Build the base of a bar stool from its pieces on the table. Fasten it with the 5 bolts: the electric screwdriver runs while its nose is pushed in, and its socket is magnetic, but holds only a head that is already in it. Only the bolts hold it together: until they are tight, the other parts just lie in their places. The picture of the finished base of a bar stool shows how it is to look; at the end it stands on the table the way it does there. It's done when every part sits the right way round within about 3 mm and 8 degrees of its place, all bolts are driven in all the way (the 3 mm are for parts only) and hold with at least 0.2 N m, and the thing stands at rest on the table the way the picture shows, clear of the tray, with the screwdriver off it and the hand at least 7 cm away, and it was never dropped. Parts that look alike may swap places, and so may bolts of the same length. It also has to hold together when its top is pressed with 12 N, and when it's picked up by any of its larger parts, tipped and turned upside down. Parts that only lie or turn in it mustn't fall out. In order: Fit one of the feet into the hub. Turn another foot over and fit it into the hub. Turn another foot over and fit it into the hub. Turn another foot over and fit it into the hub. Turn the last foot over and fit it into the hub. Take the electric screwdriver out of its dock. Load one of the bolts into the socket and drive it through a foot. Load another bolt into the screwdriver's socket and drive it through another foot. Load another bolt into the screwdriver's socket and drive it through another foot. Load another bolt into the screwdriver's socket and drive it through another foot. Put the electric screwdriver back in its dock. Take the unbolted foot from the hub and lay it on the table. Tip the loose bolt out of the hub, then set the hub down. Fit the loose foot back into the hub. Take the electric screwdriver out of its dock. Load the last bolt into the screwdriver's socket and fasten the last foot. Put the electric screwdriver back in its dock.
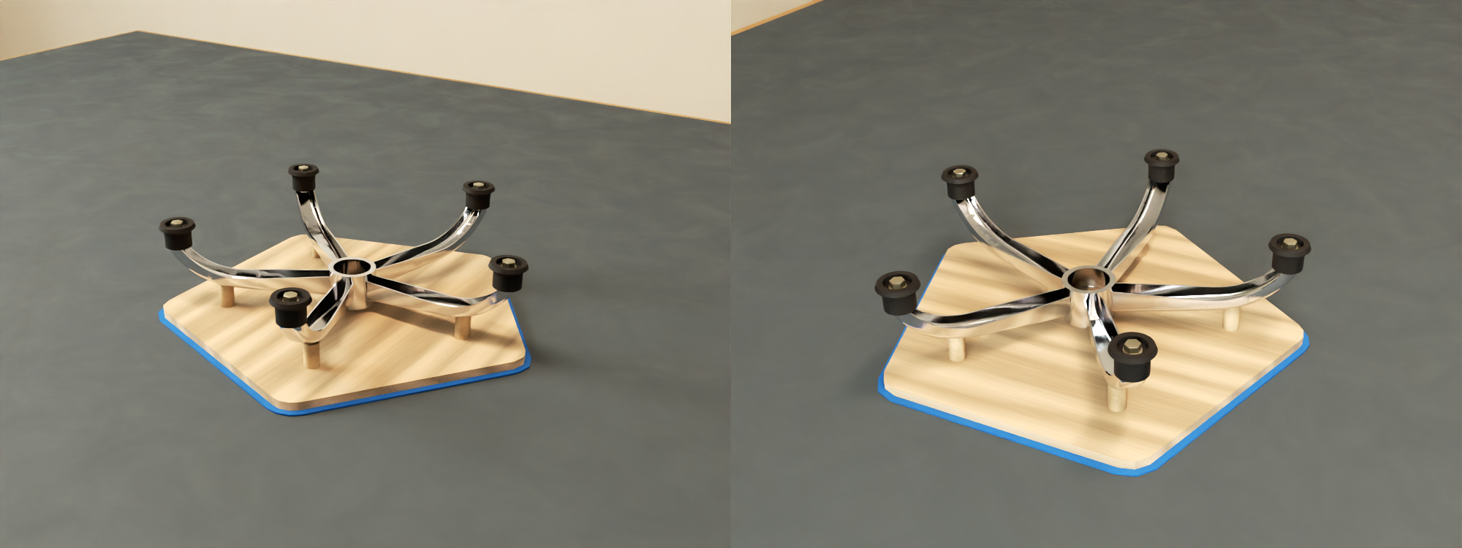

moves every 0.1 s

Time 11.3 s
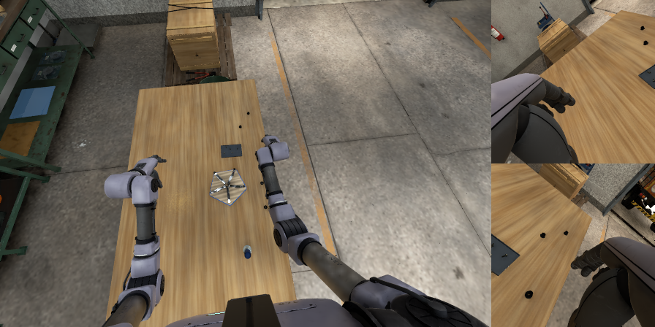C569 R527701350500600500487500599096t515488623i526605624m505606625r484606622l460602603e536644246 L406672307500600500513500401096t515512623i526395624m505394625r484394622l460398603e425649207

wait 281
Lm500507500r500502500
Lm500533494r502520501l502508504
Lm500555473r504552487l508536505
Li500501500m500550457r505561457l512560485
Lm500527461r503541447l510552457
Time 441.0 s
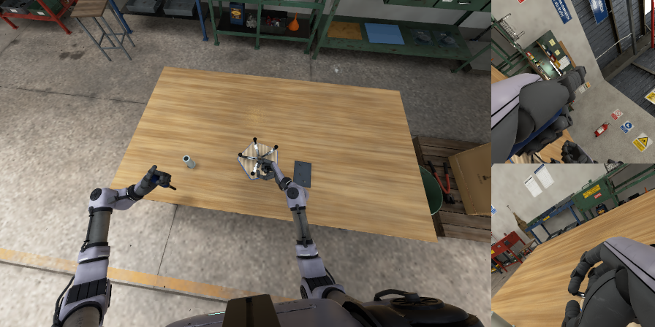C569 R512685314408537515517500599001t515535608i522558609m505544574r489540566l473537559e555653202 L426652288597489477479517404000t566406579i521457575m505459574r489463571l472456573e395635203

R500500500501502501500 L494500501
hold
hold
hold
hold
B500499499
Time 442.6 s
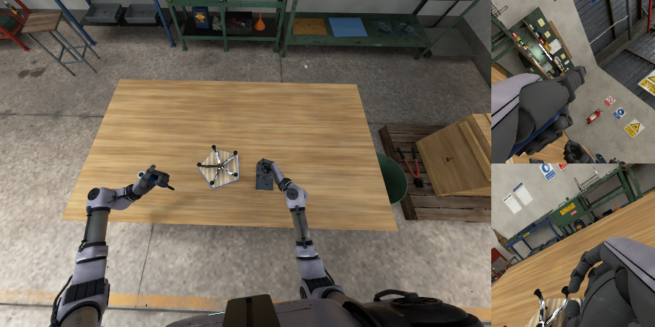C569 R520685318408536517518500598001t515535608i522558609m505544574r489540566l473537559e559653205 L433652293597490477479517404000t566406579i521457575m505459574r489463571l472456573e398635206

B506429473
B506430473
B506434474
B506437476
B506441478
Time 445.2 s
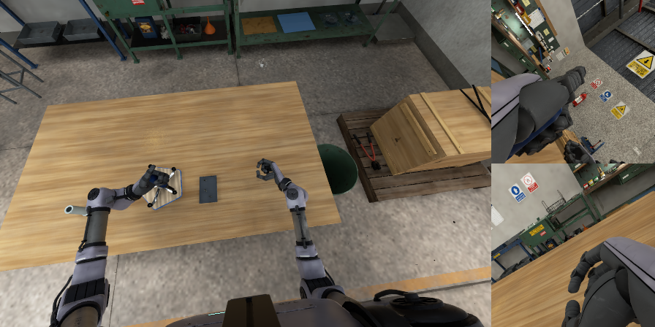C569 R512684313408536515516500599001t515535608i522558609m505544574r489540566l473537559e556652201 L426651287597490479480517403000t566406579i521457575m505460574r489463571l472456573e395633201

hold
hold
hold
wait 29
R500499500 L500498500
R500497501500499500500 L500495500
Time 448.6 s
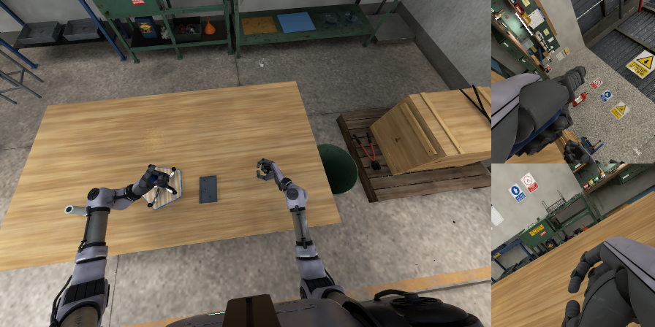C569 R512683313408536515516500599001t515535608i522558609m505544574r489540566l473537559e556652201 L426651287597490479480517403000t566406579i521457575m505460574r489463571l472456573e395633201

R500495501501497500500 L498490499
R501493501503495500500 L497486498
R502493501505491500500 L496488498
R502493501506487501500 L496493498500499500500
R503493502507485501500 L497502499
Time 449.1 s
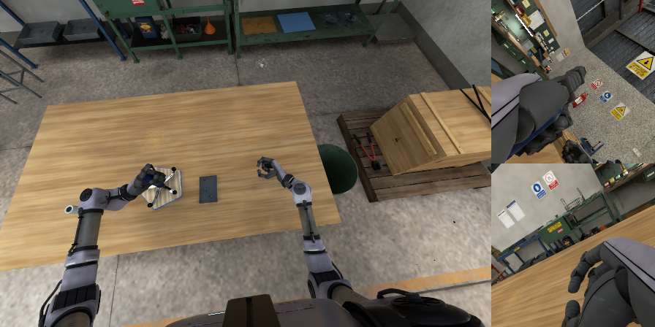C569 R513680313406535503501493600001t515535608i522558609m505544574r489540566l473537559e563652206 L424646286597490479481517403000t566406579i521457575m505460574r489463571l472456573e392631199

R504494502507485501500 L498509499
R504495502507485500500 L499511499
R503495503507484500500 L499509500
R502495503507484501500 L500506501
R502495503507484501500 L500504501
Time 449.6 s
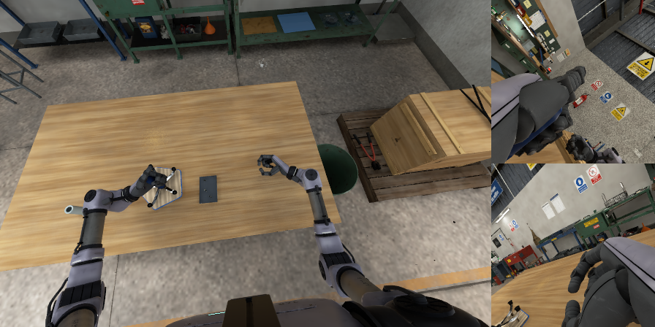C569 R514677313408534481473480594001t515535608i522558609m505544574r489540566l473537559e573651219 L424651285597490479481517403000t566406579i521457575m505460574r489463571l472456573e394632200

R503495501507486501500
R502495501506488501500
R501497501504491500500
R500499501502494500500
hold
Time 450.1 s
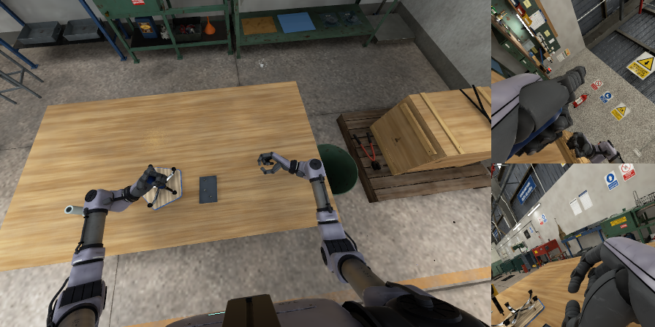C569 R515676313412536469458472586001t515535608i522558609m505544574r489540566l473537559e576649229 L424651285597490479481517403000t566406579i521457575m505460574r489463571l472456573e394632200

hold
hold
hold
hold
hold
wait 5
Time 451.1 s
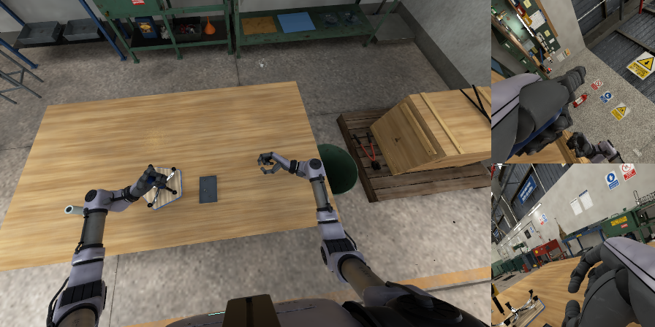C569 R515676313412536469458472586001t515535608i522558609m505544574r489540566l473537559e576649229 L424651285597490479481517403000t566406579i521457575m505460574r489463571l472456573e394632200

hold
hold
hold
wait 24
L499501500
L499504499
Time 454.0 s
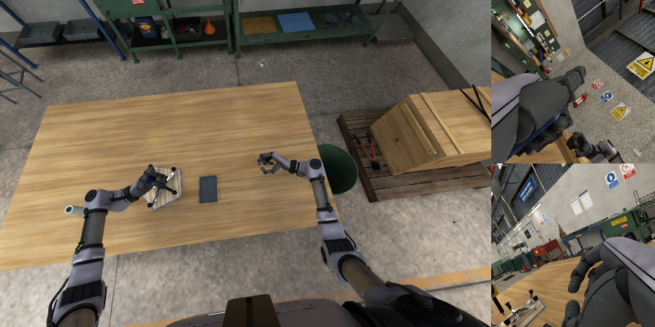C569 R515676313412536469458472586001t515535608i522558609m505544574r489540566l473537559e576649229 L424651285597490479481517403000t566406579i521457575m505460574r489463571l472456573e394632200

L500507499
L501509499
L500509499
L500508500
L500505500
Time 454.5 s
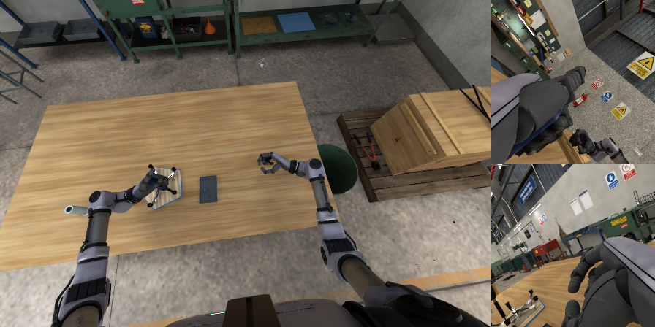C569 R515676313412536469458472586001t515535608i522558609m505544574r489540566l473537559e576649229 L424656285597490479481517403000t566406579i521457575m505460574r489463571l472456573e396634202

hold
hold
hold
hold
hold
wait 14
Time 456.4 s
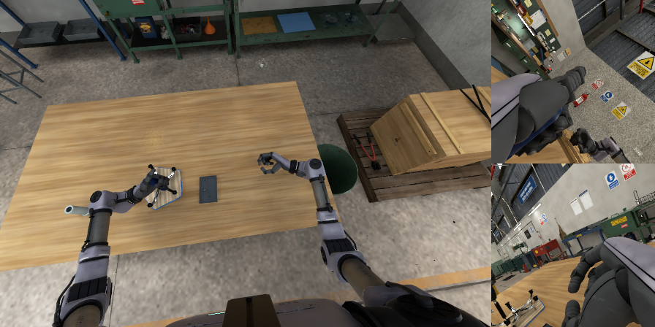C569 R515676313412536469458472586001t515535608i522558609m505544574r489540566l473537559e576649229 L424656285597490479481517403000t566406579i521457575m505460574r489463571l472456573e396634202

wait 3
L500500501
hold
L501500500
L501500500
L500501500
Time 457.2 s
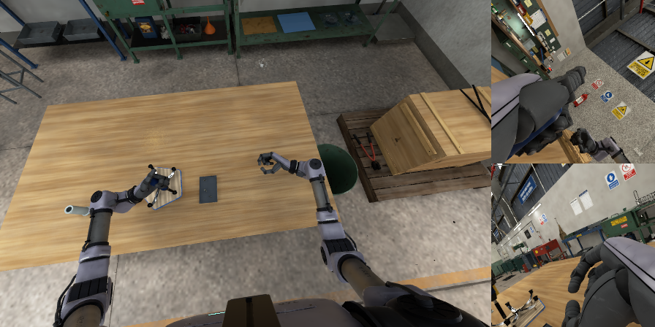C569 R515676313412536469458472586001t515535608i522558609m505544574r489540566l473537559e576649229 L424657285597490479481517403000t566406579i521457575m505460574r489463571l472456573e397634202

hold
hold
L500501501
L500503501
L499504500
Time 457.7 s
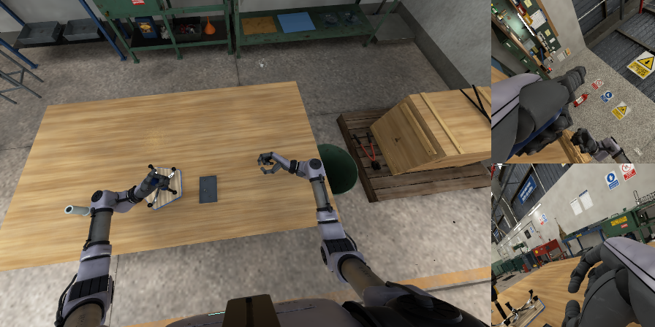C569 R515676313412536469458472586001t515535608i522558609m505544574r489540566l473537559e576649229 L424657285597490479481517403000t566406579i521457575m505460574r489463571l472456573e397635203

L500499500
L500498500
hold
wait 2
L500500500
hold
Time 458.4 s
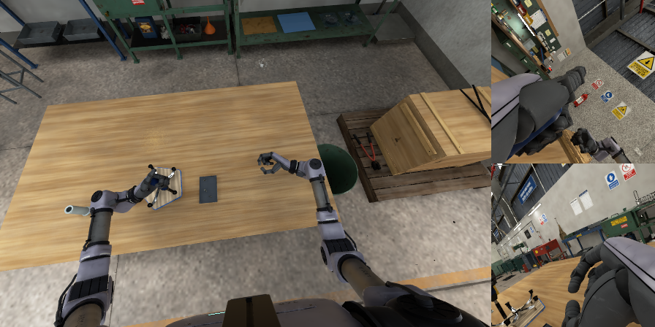C569 R515676313412536469458472586001t515535608i522558609m505544574r489540566l473537559e576649229 L424657285597490479481517403000t566406579i521457575m505460574r489463571l472456573e397634203

L500499500
L500498500
hold
L499498500
hold
L500499500
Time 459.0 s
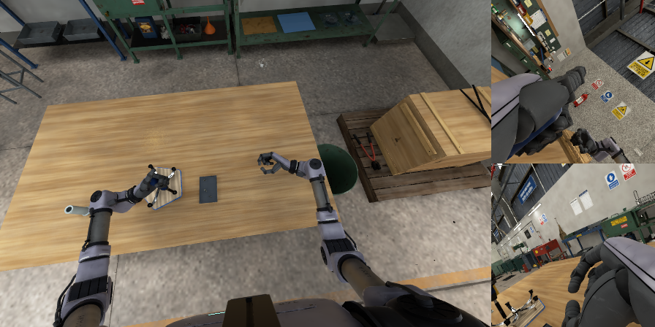C569 R515676313412536469458472586001t515535608i522558609m505544574r489540566l473537559e576649229 L424656285597490479481517403000t566406579i521457575m505460574r489463571l472456573e397634202

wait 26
L500500500
L501500500
L501500499
hold
L500501500
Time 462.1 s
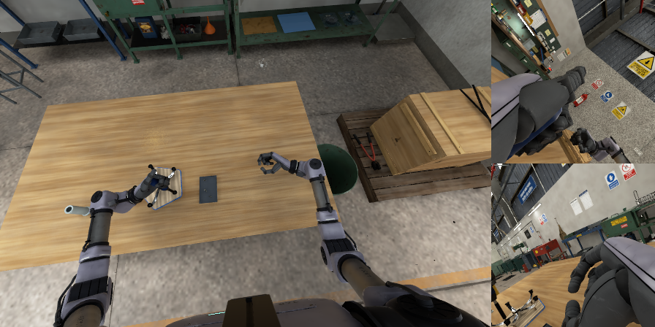C569 R515676313412536469458472586001t515535608i522558609m505544574r489540566l473537559e576649229 L425657285597490479481517403000t566406579i521457575m505460574r489463571l472456573e397634202

hold
L500501500
L500502500
L500503500
L500499500i500500496
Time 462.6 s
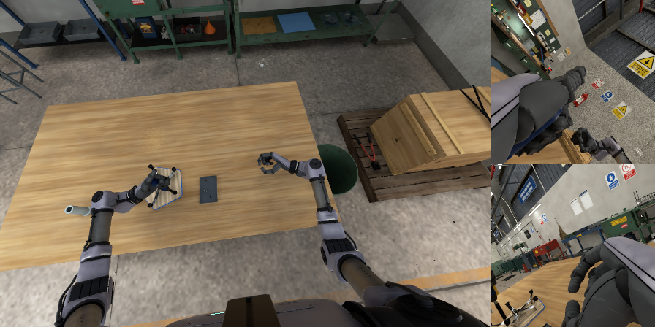C569 R515676313412536469458472586001t515535608i522558609m505544574r489540566l473537559e576649229 L425657285597490479481517403000t566406579i521457575m505460574r489463571l472456573e397635202

hold
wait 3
L500500500
hold
L500499500
L500498500
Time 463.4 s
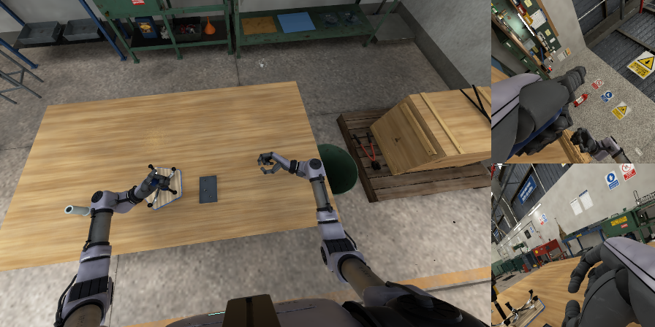C569 R515676313412536469458472586001t515535608i522558609m505544574r489540566l473537559e576649229 L425657285597490479481517403000t566406579i521458575m505460574r489463571l472456573e397634202

L500497500
hold
hold
hold
hold
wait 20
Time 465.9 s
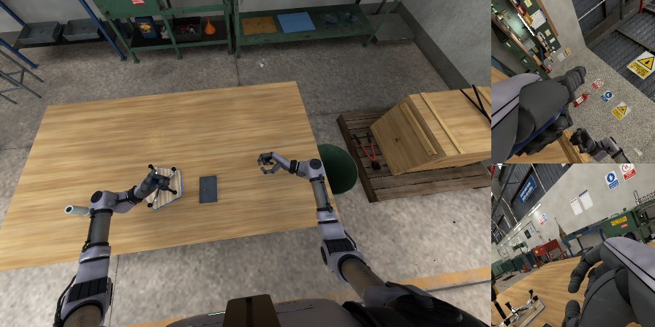C569 R515676313412536469458472586001t515535608i522558609m505544574r489540566l473537559e576649229 L425656285597490479481517403000t566406579i521458575m505460574r489463571l472456573e397634202

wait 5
L499500501
L499501501
L500501501
hold
L500500501
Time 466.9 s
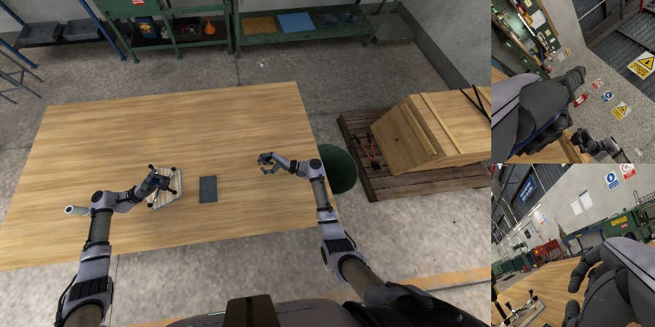C569 R515676313412536469458472586001t515535608i522558609m505544574r489540566l473537559e576649229 L425657285597490479481517403000t566406579i521458575m505460574r489463571l472456573e397634202

L500501500
L500502500
L500503500
L500500500
hold
hold
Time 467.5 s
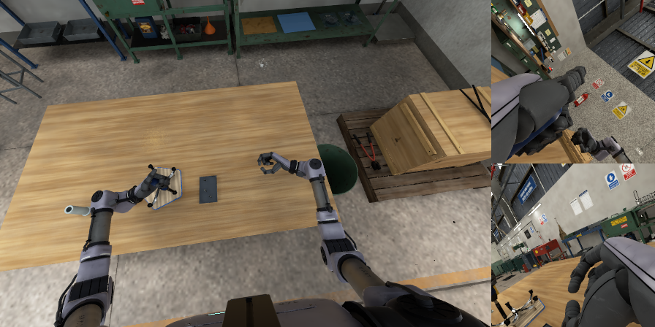C569 R515676313412536469458472586001t515535608i522558609m505544574r489540566l473537559e576649229 L425657285597490479481517403000t566406579i521458575m505460574r489463571l472456573e397635202

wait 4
L500499499
L500498499
L500497500
hold
hold
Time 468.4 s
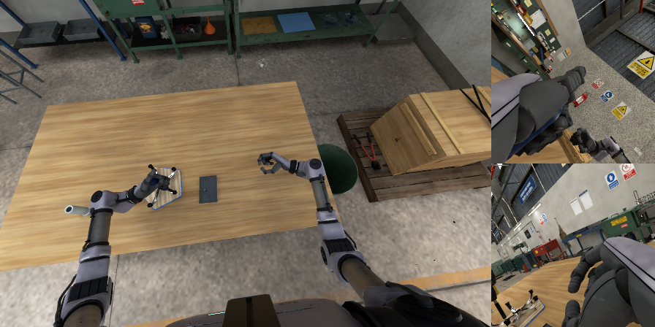C569 R515676313412536469458472586001t515535608i522558609m505544574r489540566l473537559e576649229 L425656285597490479481517403000t566406579i521458575m505460574r489463571l472456573e397634202

hold
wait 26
L499500500
L498500500
L499501500
hold
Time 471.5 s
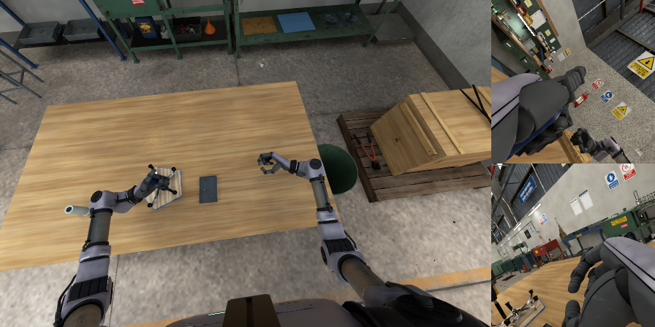C569 R515676313412536469458472586001t515535608i522558609m505544574r489540566l473537559e576649229 L424657285597490479481517403000t566406579i521458575m505460574r489463571l472456573e397634202

hold
L500500500
L500501499
L500502499
L500504500
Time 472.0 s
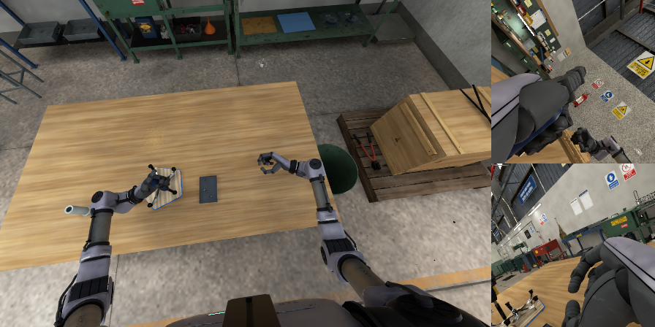C569 R515676313412536469458472586001t515535608i522558609m505544574r489540566l473537559e576649229 L424658285597490479481517403000t566406579i521458575m505460574r489463571l472456573e397635202

L500505500
L500505501
L500505501
hold
L500499499
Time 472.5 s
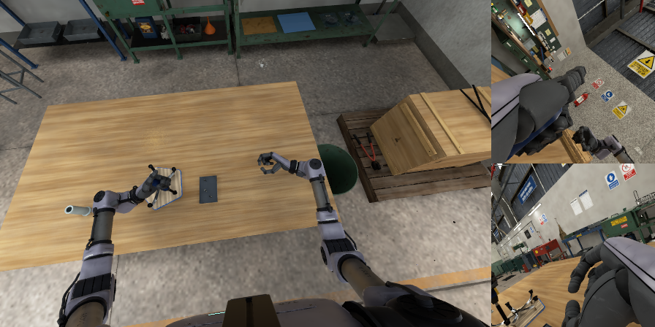C569 R515676313412536469458472586001t515535608i522558609m505544574r489540566l473537559e576649229 L425659285597491479481517403000t566406579i521458575m505460574r489463571l472456573e398635204

hold
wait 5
L500501500
L500502500
hold
L500502499
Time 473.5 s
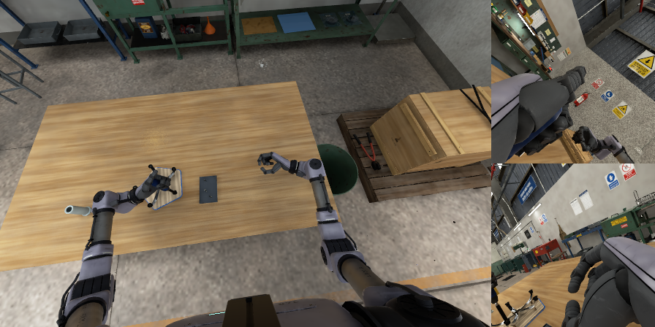C569 R515676313412536469458472586001t515535608i522558609m505544574r489540566l473537559e576649229 L424659285597491479481517403000t566406579i521458575m505460574r489463571l472456573e398635203

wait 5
L500502500
L500503500
hold
hold
L499502499
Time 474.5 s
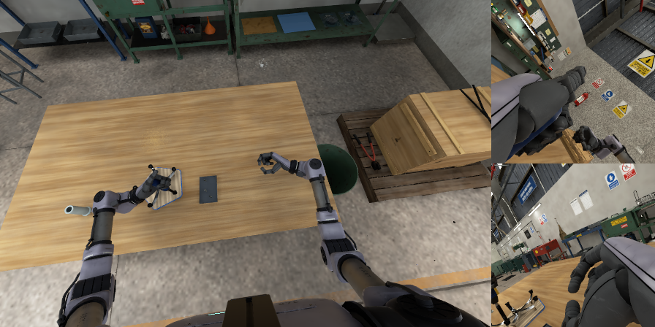C569 R515676313412536469458472586001t515535608i522558609m505544574r489540566l473537559e576649229 L425660285597491479481517403000t566406579i521458575m505460574r489463571l472456573e398635203

L499503499
hold
hold
hold
hold
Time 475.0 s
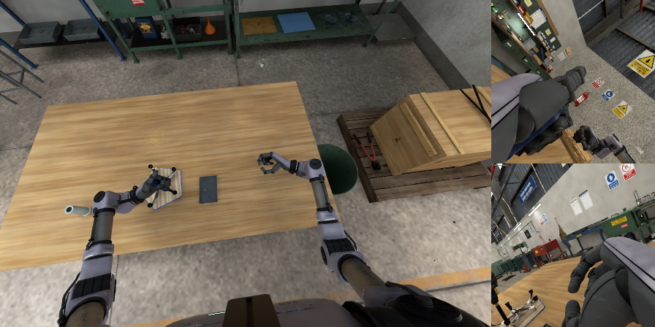C569 R515676313412536469458472586001t515535608i522558609m505544574r489540566l473537559e576649229 L424660285597491479481517403000t566406579i521458575m505460574r489463571l472456573e398635204

L500503500
hold
hold
L499502499
hold
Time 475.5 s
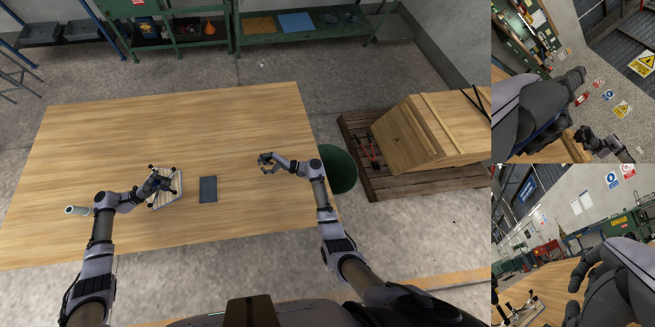C569 R515676313412536469458472586001t515535608i522558609m505544574r489540566l473537559e576649229 L424660285597491479481517403000t566406579i521458575m505460574r489463571l472456573e398635204

hold
hold
L500503500
hold
hold
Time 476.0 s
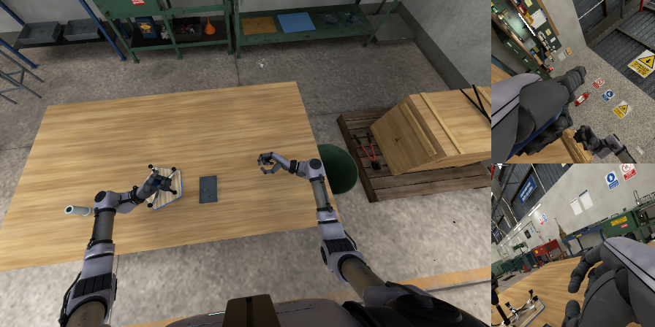C569 R515676313412536469458472586001t515535608i522558609m505544574r489540566l473537559e576649229 L425661285597491479481517403000t566406579i521458575m505460574r489463571l472456573e398635204

L499502499
hold
hold
hold
hold
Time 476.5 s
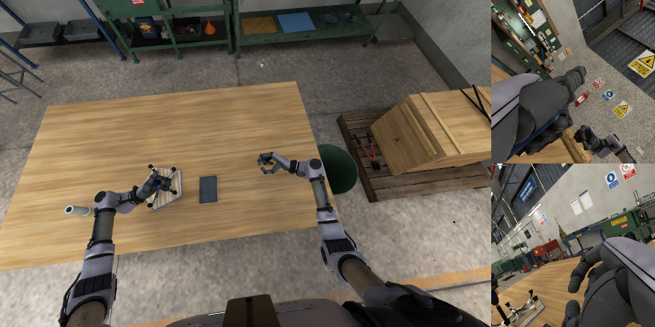C569 R515676313412536469458472586001t515535608i522558609m505544574r489540566l473537559e576649229 L424661285597491480481517403000t566406579i521457575m505459574r489462572l472455573e398635204

L500502499l500501498
Li500500495
hold
L499502500
L499503500
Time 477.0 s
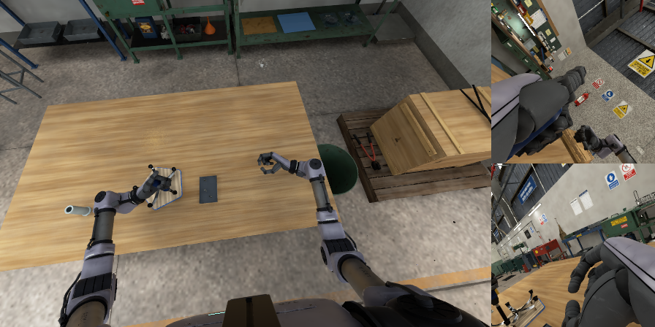C569 R515676313412536469458472586001t515535608i522558609m505544574r489540566l473537559e576649229 L424661285597491479481517403000t566406579i521458574m505460574r489463572l472456573e398635204

hold
hold
hold
hold
hold
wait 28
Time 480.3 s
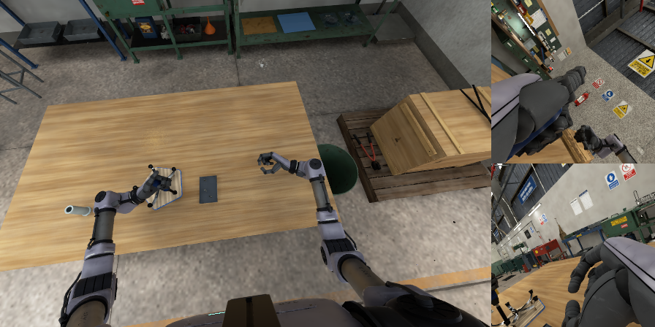C569 R515676313412536469458472586001t515535608i522558609m505544574r489540566l473537559e576649229 L424661285597491479481517403000t566406579i521458574m505460574r489463572l472456573e399636204

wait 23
R500501500 L500501499
R500502500501499499500 L499500499
R499503501504496498500 L499496500
R497506503507493496500 L500492500
R496508504508491494500 L506488501501500498500
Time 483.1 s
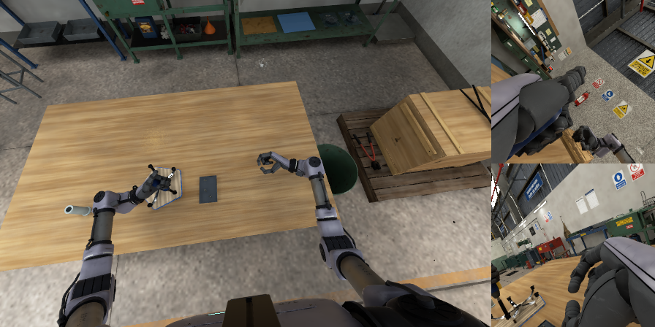C569 R515677314415540466453469583001t515535608i522558609m505544574r489540566l473537559e574649232 L425660285597490479481517403000t566406579i521458574m505460574r489463571l472456573e398635203

R496510504510489493500 L513485501503501497500
R497512503512487493500 L523487501504503495500m500499495
R497513503512487492500 L531491500506504494500
R496513504512487492500 L536492501507504493500
R496512504511488492500 L536493501508504492500
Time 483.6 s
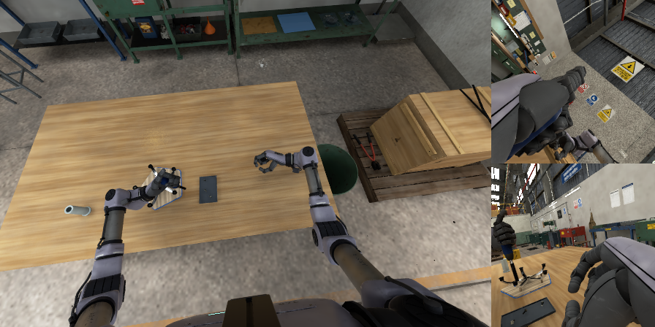C569 R513684315429557459432461563001t515535608i522558609m505544574r489540566l473537559e569646244 L437653285595483474479527406000t566406579i521458574m505460573r489463571l472456573e404639203

R495512504511488492500 L537493501508504492500
R496513503512488492500 L537494502508504492500
R496513502512487492500 L537495501508504492500
R496513503511488492500 L535496501508504493500
R495512504512488492500 L537497501508505493500
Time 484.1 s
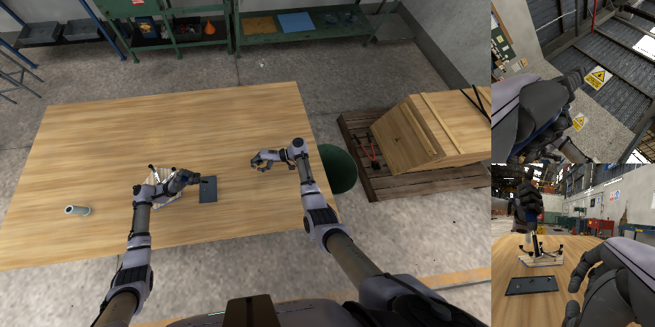C569 R512692316448575459416461537001t515535608i522558609m505544574r489540566l473537559e561642253 L456650285589473464477543413000t566406579i521458574m505460573r489463571l472456573e419646208

R495513503512487492500 L538496501508505492500
R495513502512487492500 L538495501508504492500
R496513501512488492500 L538494500508504493500
R495513502511488492500 L535493500508504493500
R495514503511487492500 L531494500507503494500
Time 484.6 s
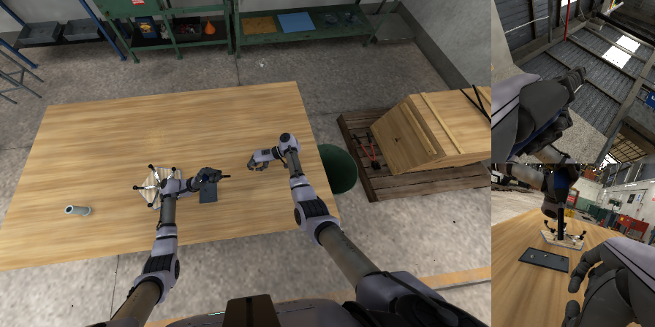C569 R510699318465588466406467512001t515535608i522558609m505544574r489540566l473537559e553638260 L474648285582467453478557421000t566406579i521458574m505460573r489463571l472456573e437649216

R494513503512488493500 L521496501505502496500
R494513501512488493500 L512498501503502498500
R495512500512488492500 L505499500502501499500
R496512501512487492500
R496513500512487492500
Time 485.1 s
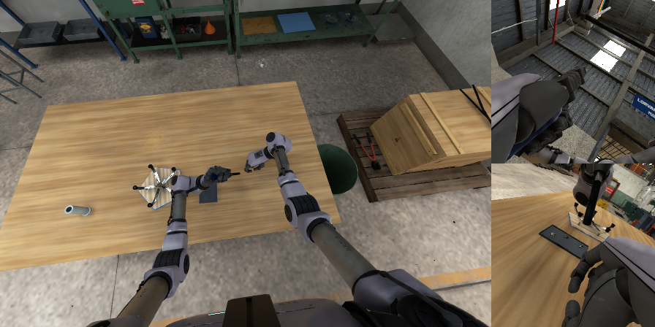C569 R508707319485597482403482481001t515535608i522558609m505544574r489540566l473537559e545635262 L483646285578465448479563426000t566406579i521458574m505460573r489463571l472456573e443649219

R496514500512488492500
R496513501511489493500
R496512502509490494500 L500500500
R497508503507493495500
R499504502504496497500
